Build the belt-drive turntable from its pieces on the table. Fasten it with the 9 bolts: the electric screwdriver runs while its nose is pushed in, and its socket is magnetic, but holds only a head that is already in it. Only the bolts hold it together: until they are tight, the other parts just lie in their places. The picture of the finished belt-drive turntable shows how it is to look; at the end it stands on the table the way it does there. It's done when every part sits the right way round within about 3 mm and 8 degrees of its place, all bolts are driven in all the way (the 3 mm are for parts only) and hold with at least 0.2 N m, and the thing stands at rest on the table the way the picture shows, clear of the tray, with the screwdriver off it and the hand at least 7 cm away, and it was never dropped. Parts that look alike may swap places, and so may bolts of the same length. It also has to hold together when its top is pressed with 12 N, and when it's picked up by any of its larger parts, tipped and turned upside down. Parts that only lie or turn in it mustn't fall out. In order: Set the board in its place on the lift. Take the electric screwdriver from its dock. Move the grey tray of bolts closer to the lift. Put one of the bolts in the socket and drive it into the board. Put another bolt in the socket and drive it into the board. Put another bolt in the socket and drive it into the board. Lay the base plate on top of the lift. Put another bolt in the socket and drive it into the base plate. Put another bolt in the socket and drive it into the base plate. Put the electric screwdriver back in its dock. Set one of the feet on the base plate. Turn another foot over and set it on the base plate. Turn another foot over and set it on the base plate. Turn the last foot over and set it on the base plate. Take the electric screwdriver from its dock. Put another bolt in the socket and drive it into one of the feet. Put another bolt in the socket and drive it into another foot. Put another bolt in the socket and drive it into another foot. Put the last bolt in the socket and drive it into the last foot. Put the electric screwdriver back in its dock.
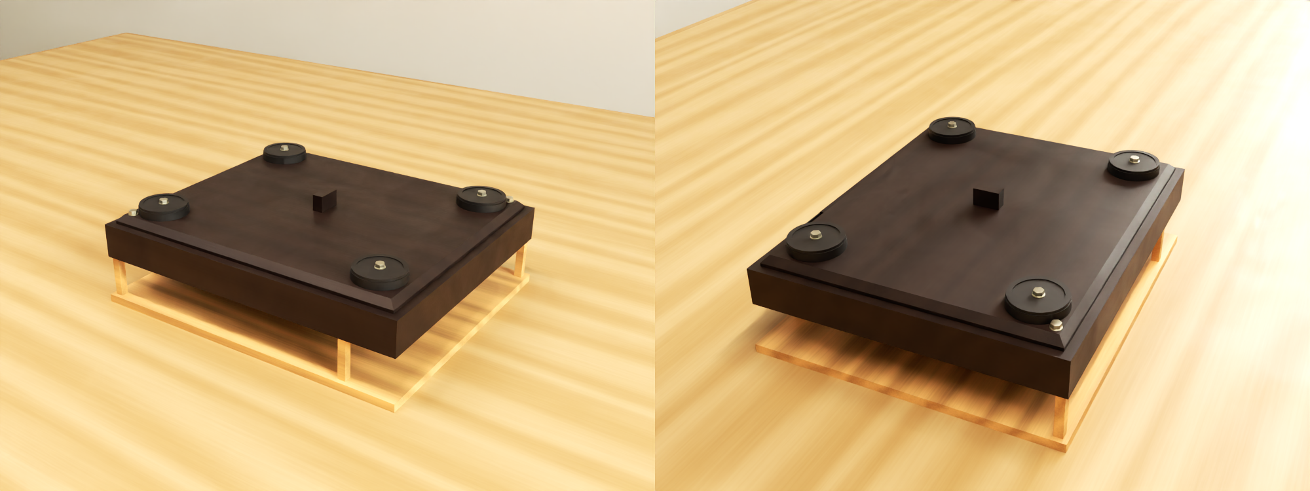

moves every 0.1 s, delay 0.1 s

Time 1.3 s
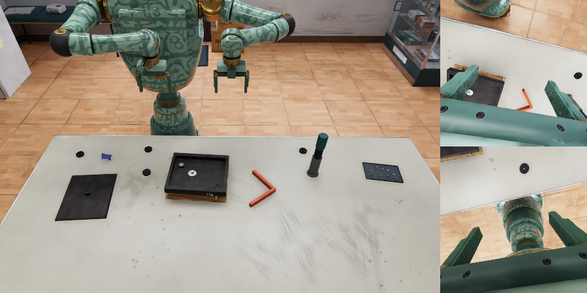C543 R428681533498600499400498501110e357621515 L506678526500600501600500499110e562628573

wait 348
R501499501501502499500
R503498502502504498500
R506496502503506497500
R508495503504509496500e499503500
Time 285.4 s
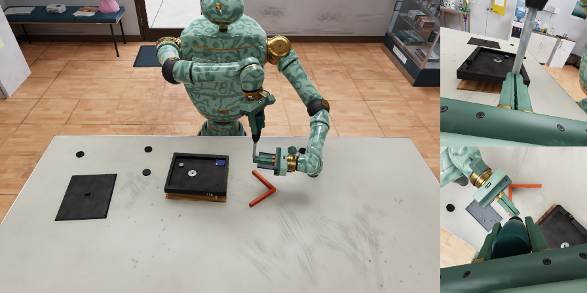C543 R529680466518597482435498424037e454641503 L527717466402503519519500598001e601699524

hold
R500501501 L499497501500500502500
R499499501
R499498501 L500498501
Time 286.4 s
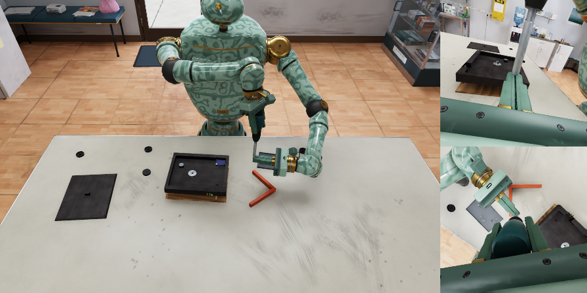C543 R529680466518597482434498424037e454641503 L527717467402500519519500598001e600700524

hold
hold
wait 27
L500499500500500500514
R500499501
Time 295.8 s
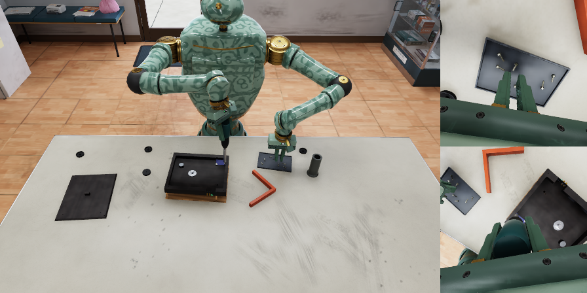C543 R501697476517597481431498428037e421651502 L559742490501600499400501507011e619674528

R500503501
R500503501
R500503501
R500498501
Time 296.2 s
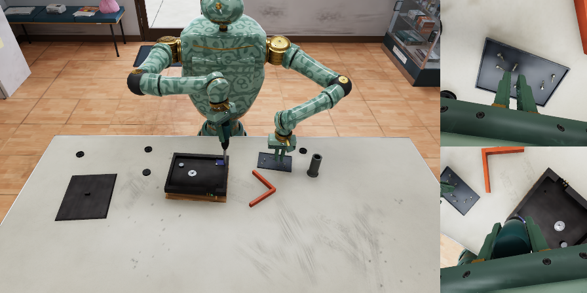C543 R501699476517597481431498428037e421652502 L559742490501600499400501507011e619674528

hold
hold
hold
hold
hold
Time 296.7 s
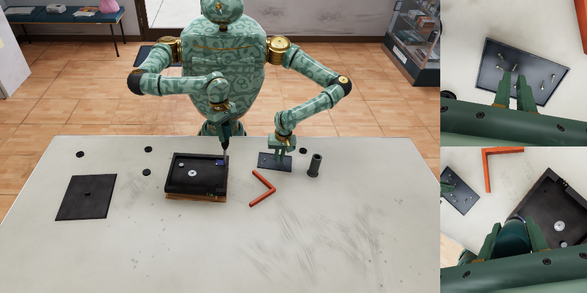C543 R501699476517597481431498428037e421652502 L559742490501600499400501507011e619674528

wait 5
R500501501
R500503501500500499500
R499505501
R500505501
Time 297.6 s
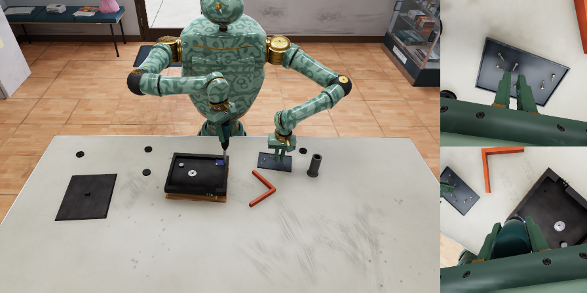C543 R501699476518596481431498428037e421653502 L559742490501600499400501507011e619674528

hold
hold
hold
hold
Re500497500
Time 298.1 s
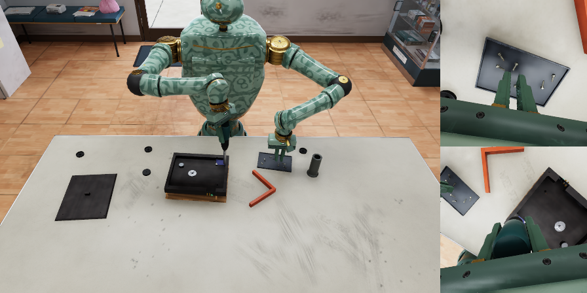C543 R501700476518596481431498428037e421653502 L559742490501600499400501507011e619674528

R500503501
R500503501
R500504501
hold
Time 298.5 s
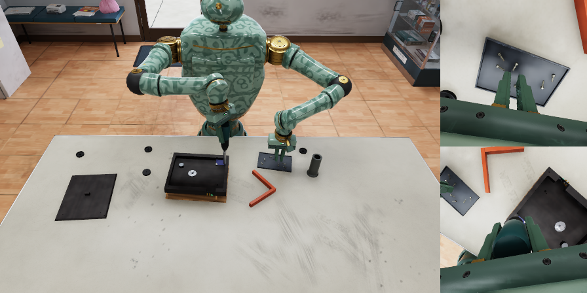C543 R501700476518596481431498428037e421652502 L559742490501600499400501507011e619674528

R501504501
hold
R500504501
R500504501
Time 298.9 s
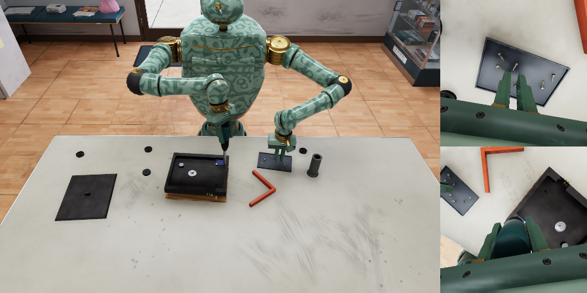C543 R501701476518597481431498428037e421652502 L559742490501600499400501507011e619674528

hold
R501504501
R501505501
hold
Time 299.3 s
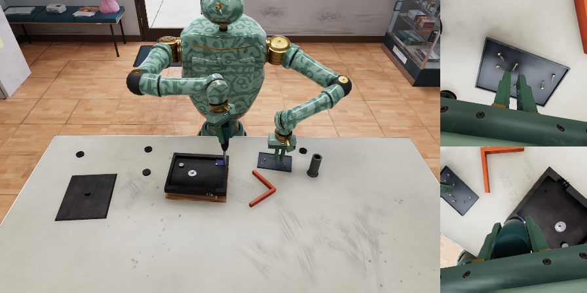C543 R501701476518596481431498428037e421653502 L559742490501600499400501507011e619674528

hold
hold
hold
R500504501
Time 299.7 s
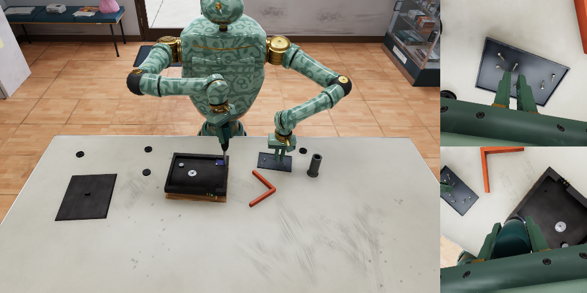C543 R501701476518596481431498428037e421653502 L559742490501600499400501507011e619674528

R500505501
hold
hold
hold
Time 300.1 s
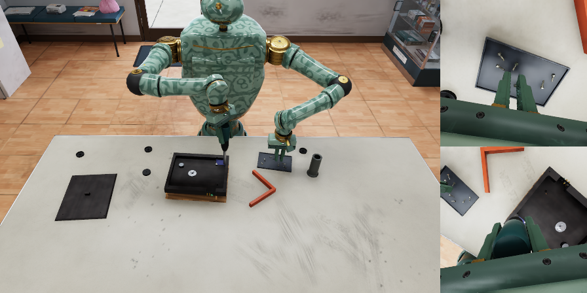C543 R501701476518596480431498428037e421653502 L559742490501600499400501507011e619674528

hold
hold
hold
hold
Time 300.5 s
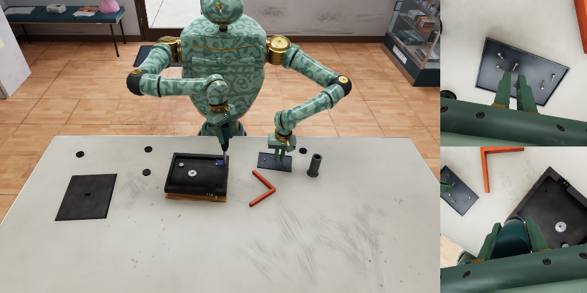C543 R501701476518596481431498428037e421653502 L559742490501600499400501507011e619674528

R501505501
hold
hold
hold
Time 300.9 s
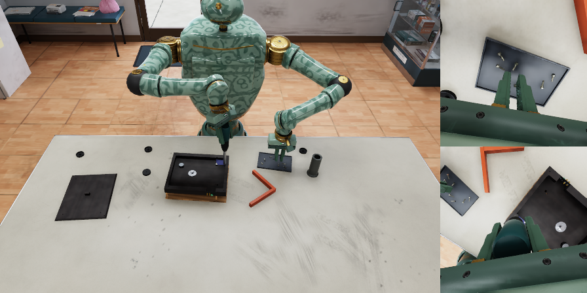C543 R501702476518596480431498428037e421653502 L559742490501600499400501507011e619674528

hold
hold
hold
R500505501
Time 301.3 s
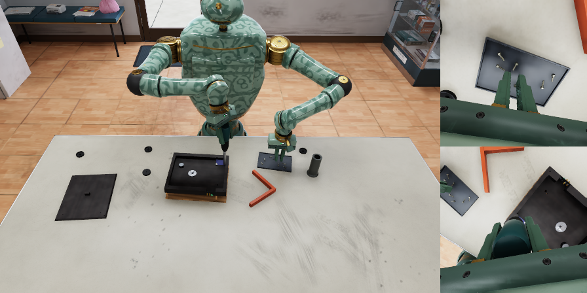C543 R501702476518596481431498428037e421653502 L559742490501600499400501507011e619674528

hold
hold
hold
hold
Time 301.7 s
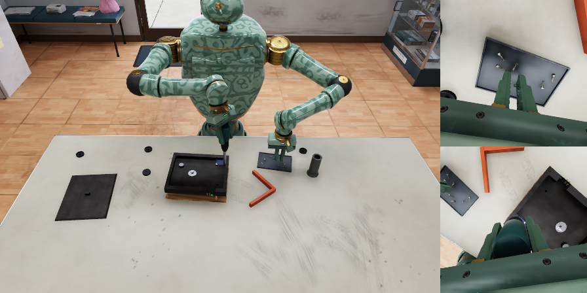C543 R501702476518596480431498428037e421653502 L559742490501600499400501507011e619674528

hold
hold
R501505501
hold
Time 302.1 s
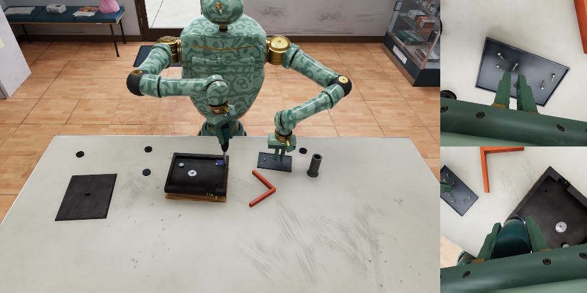C543 R501702476518596481431498428037e421653502 L559742490501600499400501507011e619674528

hold
hold
hold
hold
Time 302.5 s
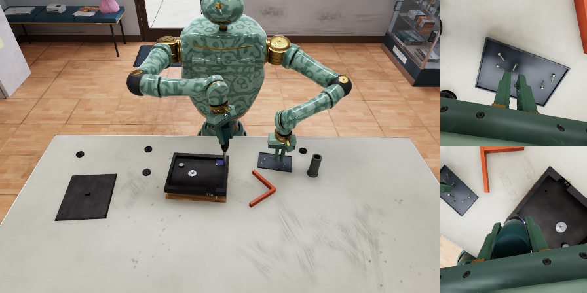C543 R501702476518596480431498428037e421653502 L559742490501600499400501507011e619674528

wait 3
L500501500500502500500
L500502499500504500500
L500503498500507500500
L500503497500509500500
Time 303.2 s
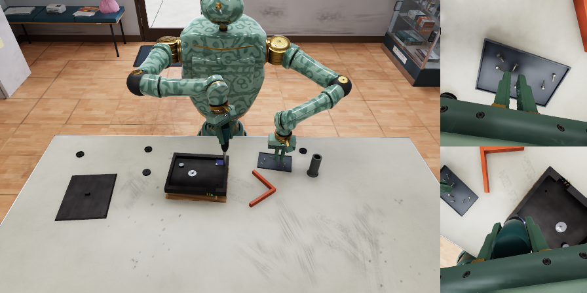C543 R501702476518596480431498428037e421653502 L559743490501600499401501511011e619674528

L500504497500510500500
L500504497500509500500
L500504498500507500500
L500504499500504500500
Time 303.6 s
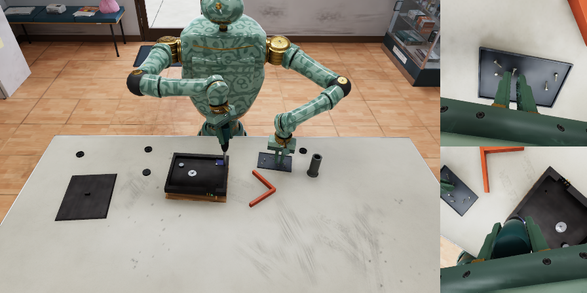C543 R501702476518596480431498428037e421653502 L559745489501600499403501525011e618674527

L500505500
L500505501
L500504500
L500500500
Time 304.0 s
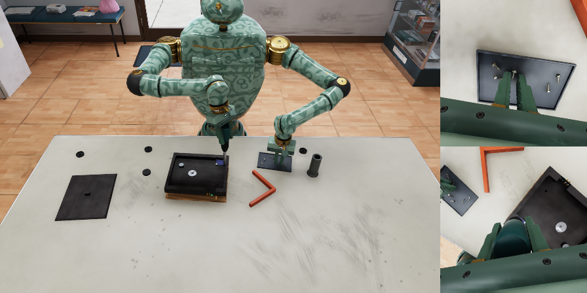C543 R501702476518596480431498428037e421653502 L559747489501600499404501527011e617675527

hold
hold
hold
hold
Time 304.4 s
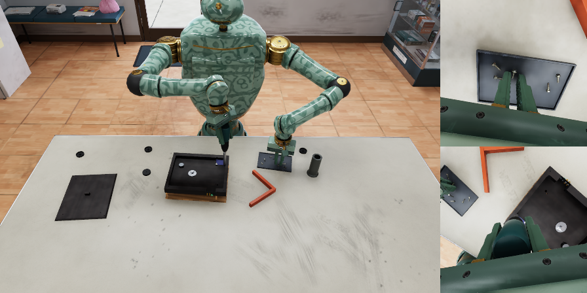C543 R501702476518596480431498428037e421653502 L559746489501600499404501527011e617675527

hold
hold
hold
hold
